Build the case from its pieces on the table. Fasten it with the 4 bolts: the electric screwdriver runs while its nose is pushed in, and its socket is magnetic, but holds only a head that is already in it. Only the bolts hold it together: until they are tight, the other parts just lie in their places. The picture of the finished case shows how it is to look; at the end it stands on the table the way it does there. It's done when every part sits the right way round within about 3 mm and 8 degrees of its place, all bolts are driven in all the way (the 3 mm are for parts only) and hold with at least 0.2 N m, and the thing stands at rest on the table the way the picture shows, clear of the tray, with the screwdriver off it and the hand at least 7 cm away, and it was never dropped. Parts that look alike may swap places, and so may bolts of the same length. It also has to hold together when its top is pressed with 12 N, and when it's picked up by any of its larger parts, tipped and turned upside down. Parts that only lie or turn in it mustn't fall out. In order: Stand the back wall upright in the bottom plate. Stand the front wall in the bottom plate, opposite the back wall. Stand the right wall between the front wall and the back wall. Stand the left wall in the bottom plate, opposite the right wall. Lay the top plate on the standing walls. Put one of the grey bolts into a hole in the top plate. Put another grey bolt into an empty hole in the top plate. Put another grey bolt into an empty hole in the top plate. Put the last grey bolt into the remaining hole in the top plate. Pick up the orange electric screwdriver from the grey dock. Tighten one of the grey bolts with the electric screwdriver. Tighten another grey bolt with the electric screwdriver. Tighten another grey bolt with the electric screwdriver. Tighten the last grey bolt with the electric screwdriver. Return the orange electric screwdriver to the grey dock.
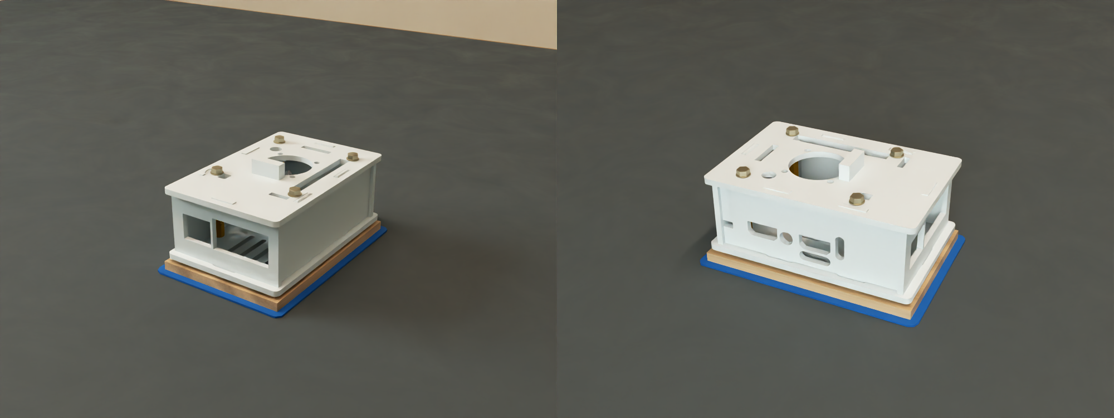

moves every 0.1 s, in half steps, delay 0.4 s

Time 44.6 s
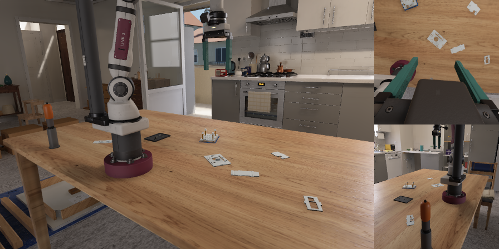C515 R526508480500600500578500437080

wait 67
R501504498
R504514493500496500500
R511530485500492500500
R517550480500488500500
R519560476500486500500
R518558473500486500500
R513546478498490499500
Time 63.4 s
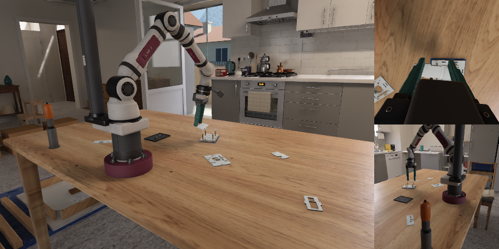C515 R508573538482598505534502594050

R500500500500500500500
hold
R500500500
hold
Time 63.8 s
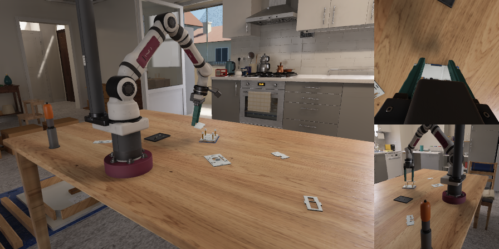C515 R505573541480598506528500596050

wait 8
R500502504
R498508515
R495514525500502500500
R492520534
R493526533
R497532521
R501536510
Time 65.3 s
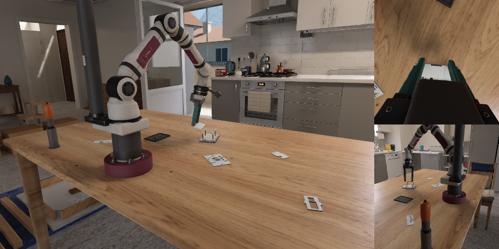C515 R505574543481598506528500596050

R503538502
R507534500
R510524499
R511512497
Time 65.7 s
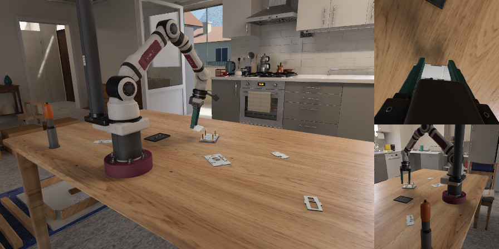C515 R504579549480598506529500596050

R509504496
R509500496499502495500
R508494498495500488500
R511490497494500483500
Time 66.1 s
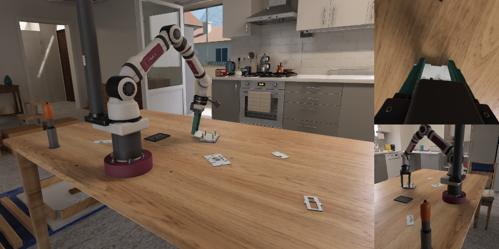C515 R505586549480598506529500596050

R514486496494500478500
R516488496494502478500
R519490495494502478500
R521492496494500478500
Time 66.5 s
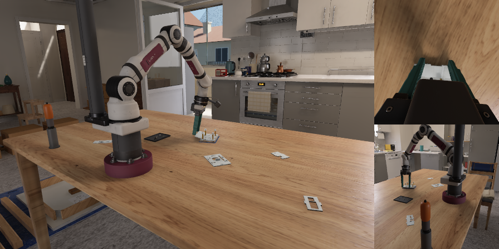C515 R506586549483598505529500596050

R519494495494500478500
R516496496495500481500
R515498497496500484500
R514500496496500486500
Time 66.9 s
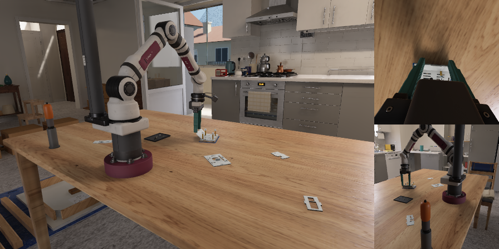C515 R509583548497600501530500596050

R511502497497498489500
R507500500501498491500
R504496500504498493500
R502494501509500496492
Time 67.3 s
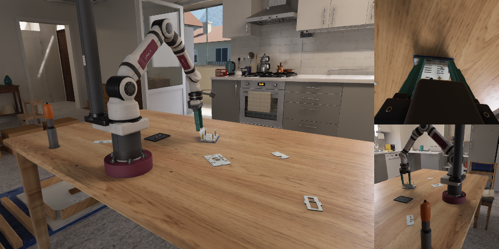C515 R512582547511599497530500595050

R498496499511502497500
R499500497
R499504497503502499500
hold
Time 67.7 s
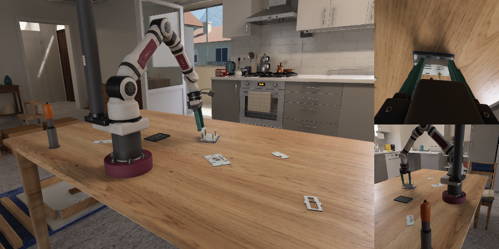C515 R514581547517598497529498596050

hold
hold
hold
hold
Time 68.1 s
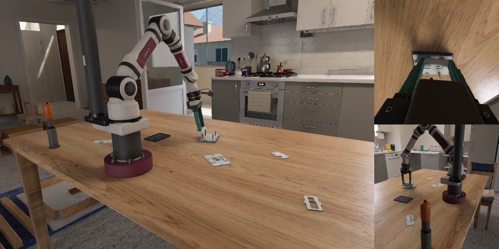C515 R514581546519598502530492595050

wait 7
R500502500500502500500
R500502500500504500500
R500502500500506500500
R500502500500508500500
R499502497
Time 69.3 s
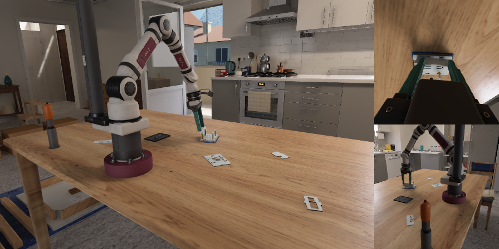C515 R514581546519598502530492595050

hold
R499502495499498502500
R499502495499496502500
R499502495501494503500
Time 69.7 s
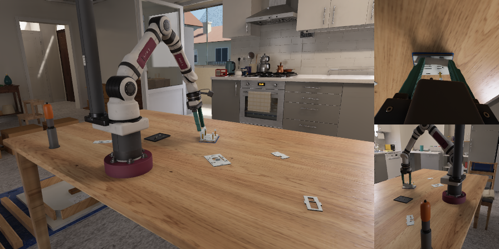C515 R514581547519598501534492594050

R499502495501494505500
R500502493500494507500
R498502492499496506500
R500502493498500508500
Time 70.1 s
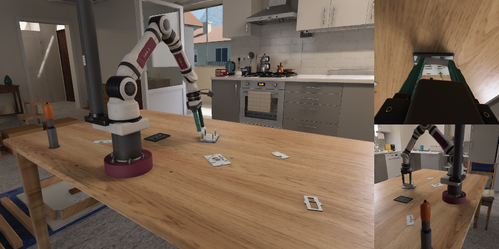C515 R513581546519598502532492594050

R500502493498504511500
R501504494496506511500
R502506497494506510500
R501506498492502509500
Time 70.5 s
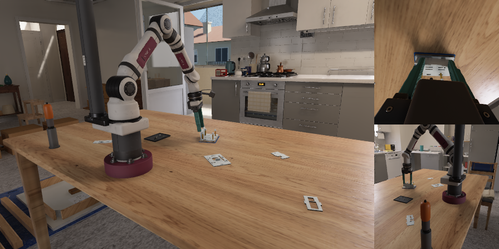C515 R513581545515599504529492595050

R501506498496496507500
R501506498497494505500
R501504498498492503500
R501504498497494501500
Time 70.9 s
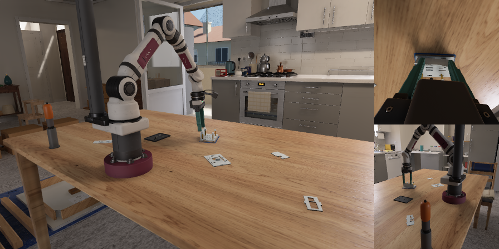C515 R514581545508600503532495595050

R501502498497494501500
R501502498499498502500
R503504499498502503500
R503504499498506503500
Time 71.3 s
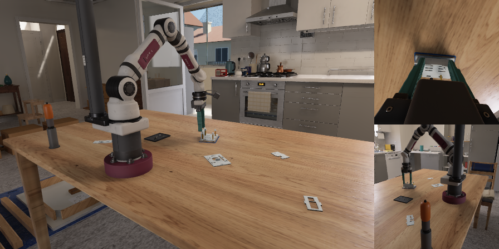C515 R514582545504600502528497596050

R503504499498506503500
R502504501
R502504501498504499500
hold
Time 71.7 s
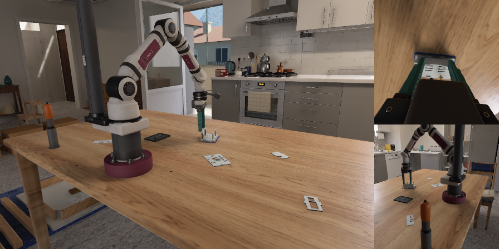C515 R514582545502600500528499596050

hold
hold
hold
hold
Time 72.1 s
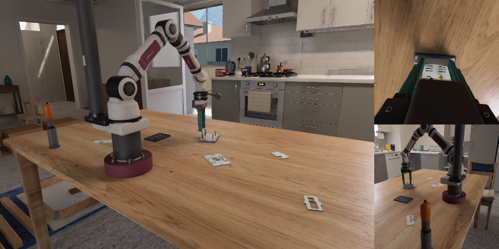C515 R514582545502600499530500595050

R503504499500500500514
R503502499500500500508
R503500499
hold
R500498500
R500490500
R498482499
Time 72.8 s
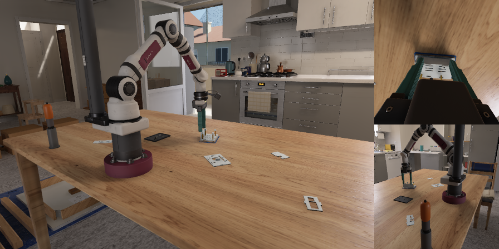C515 R514582545502600499530500595063

R498474499
R499472502
R499482502
hold
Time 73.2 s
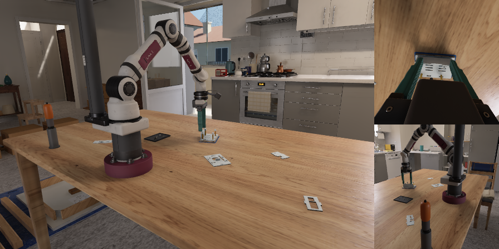C515 R515581545502600499530500595058

hold
hold
hold
hold
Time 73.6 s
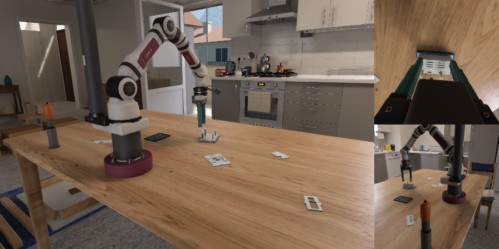C515 R514576546502600499530500595058

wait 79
R500496500
R500488500
R497482501
R491482504500502500500
R477486508500506500500
R456490512500512500500
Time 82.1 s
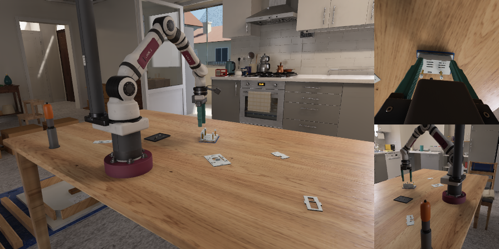C515 R514576545502600499530500595058

R434492517500516500504
R417494524500520500500
R409494526501524503506
R408494523501524503500
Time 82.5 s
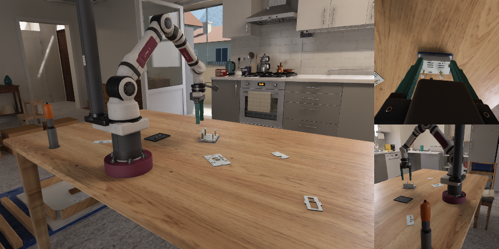C515 R511572547502600499533500594058

R419492520501522503503
R439494513501516503500
R455496511501512503503
R459498506501510503500
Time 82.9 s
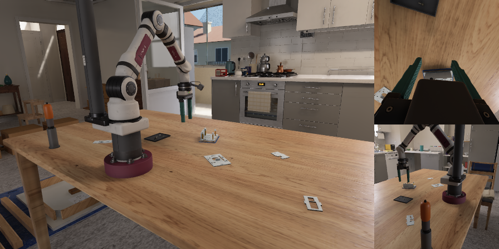C515 R493571552502600499547500588064

R451498509501512503505
R431498511500518500500
R421498509500520500500
R426498508501518503500
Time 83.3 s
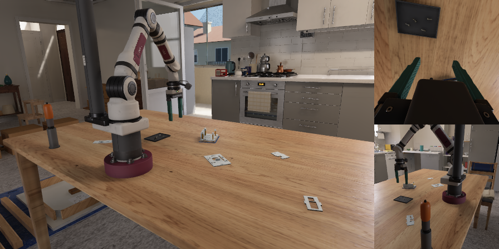C515 R481570555502600500557499582070

R441498505501516503500
R458498501501512503500
R463500500501510503504
R448502502499514502500
